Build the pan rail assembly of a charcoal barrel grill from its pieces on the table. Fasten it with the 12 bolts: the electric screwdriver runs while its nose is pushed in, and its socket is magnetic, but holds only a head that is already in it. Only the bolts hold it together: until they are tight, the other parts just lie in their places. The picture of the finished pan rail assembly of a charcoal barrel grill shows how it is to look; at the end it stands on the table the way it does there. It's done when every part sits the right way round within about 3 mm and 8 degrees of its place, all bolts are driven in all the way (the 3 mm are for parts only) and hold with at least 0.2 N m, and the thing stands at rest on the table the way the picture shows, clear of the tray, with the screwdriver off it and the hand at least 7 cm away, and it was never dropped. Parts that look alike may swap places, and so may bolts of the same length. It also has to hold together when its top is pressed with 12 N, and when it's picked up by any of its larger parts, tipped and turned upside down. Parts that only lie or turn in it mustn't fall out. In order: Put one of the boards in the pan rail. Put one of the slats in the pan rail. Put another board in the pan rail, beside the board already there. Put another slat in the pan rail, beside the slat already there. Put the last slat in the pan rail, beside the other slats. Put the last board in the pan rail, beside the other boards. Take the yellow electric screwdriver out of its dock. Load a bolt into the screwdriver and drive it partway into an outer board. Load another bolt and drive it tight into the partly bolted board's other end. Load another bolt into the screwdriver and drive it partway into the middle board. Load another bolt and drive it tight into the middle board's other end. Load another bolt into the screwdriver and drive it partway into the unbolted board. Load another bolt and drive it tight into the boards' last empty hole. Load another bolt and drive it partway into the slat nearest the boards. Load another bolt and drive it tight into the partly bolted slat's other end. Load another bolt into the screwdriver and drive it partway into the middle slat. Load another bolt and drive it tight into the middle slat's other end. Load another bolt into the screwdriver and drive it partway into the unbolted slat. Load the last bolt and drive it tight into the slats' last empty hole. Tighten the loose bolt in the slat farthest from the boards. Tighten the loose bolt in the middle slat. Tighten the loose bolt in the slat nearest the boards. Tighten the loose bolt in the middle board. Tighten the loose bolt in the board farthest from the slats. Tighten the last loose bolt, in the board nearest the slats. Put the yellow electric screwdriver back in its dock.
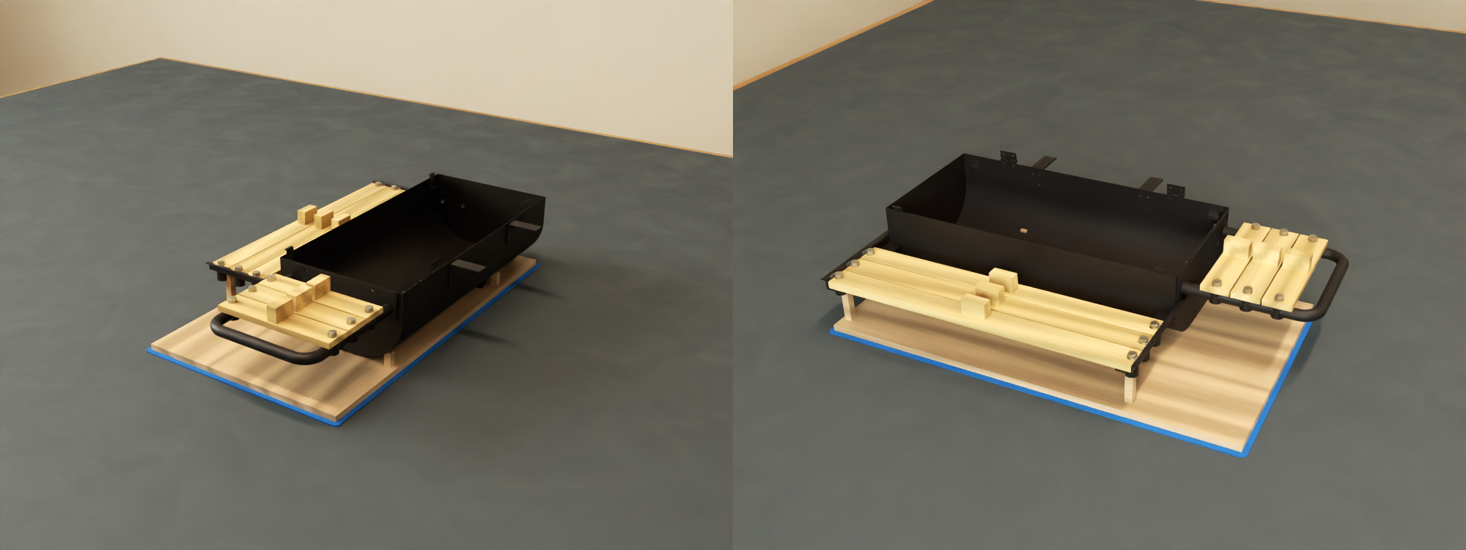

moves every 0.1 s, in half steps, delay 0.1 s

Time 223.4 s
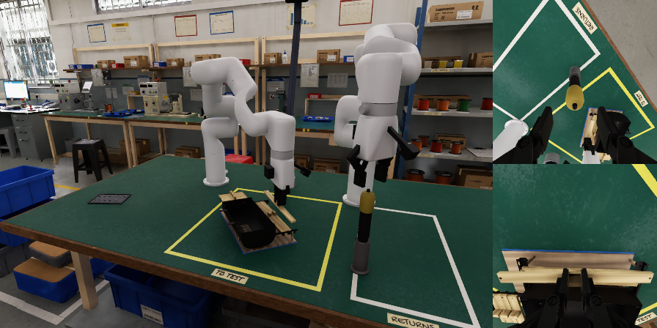C517 R526606489498600506532506405017e470498561 L574563425500600500410500456062e609488525

hold
hold
hold
hold
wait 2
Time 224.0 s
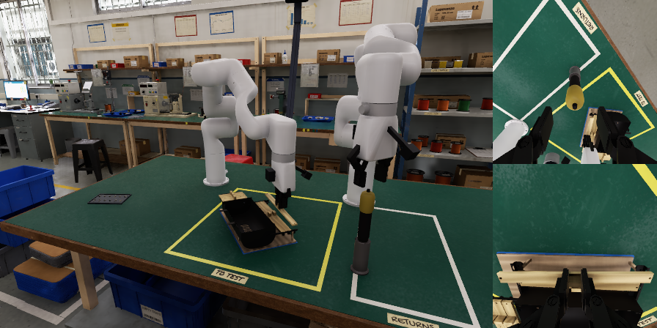C517 R526607488498600506532506405017e470498561 L574563425500600500410500456062e609488525

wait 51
R500502500 L500502500
R500508500 L500510500
R498512501 L499524503
R498516501 L499540503
R499514498502500499500 L499550503
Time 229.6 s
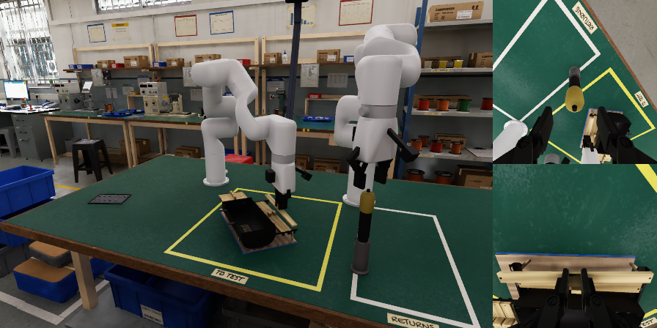C517 R526609489498600506532506405017e470498560 L573566425500600501410500456062e608488524

R500514500 L501552502
R501508497 L501550502
R502502495 L501544502
R502502493498500501500 L500538500
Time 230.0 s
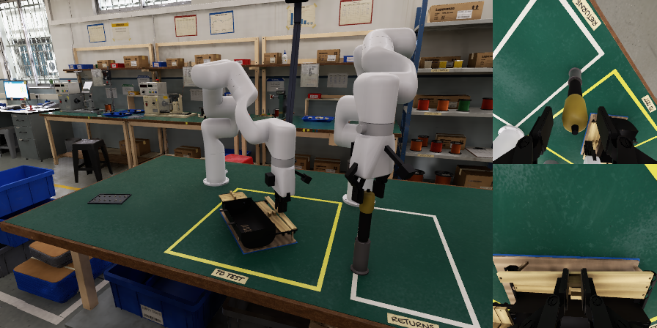C517 R526611488499600507532507405017e471500558 L573577425500600501410500456062e607489523

R501502496496500499500 L500526500
R500506500 L500514500498500501460
R500506500495500498500 L500504500500500500460
R500506500495500498500 L500500500500500500460
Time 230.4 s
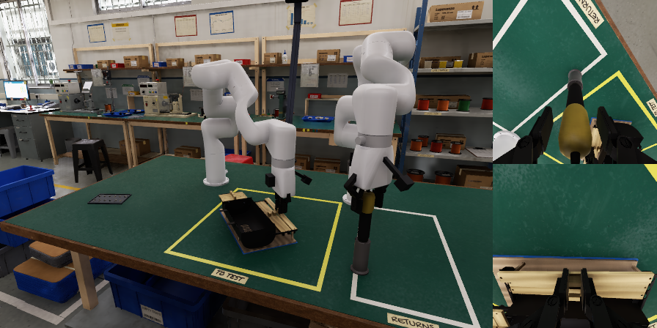C517 R526612488499600504532504405017e471499559 L574581425500600501410500456062e606489522

R500506500495500498500
R500504500496500499500 L500500500500500500460
R498504501 L498500501500500500460
L498500501500500500462
